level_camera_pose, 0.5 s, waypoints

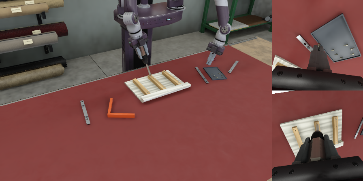R 47 605 1198, 31 94 10, 82 -32 47, 33. L 469 723 1328, -28 95 -12, 78 15 -60, 2. Base. Camera 1543, 1 58 81, 100 -1 0
R512651549531594510582468547033 L617681582472595488578515440002 B500500500

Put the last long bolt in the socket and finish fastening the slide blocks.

R510647549531595510583468546000 L607678577465591478590539517003
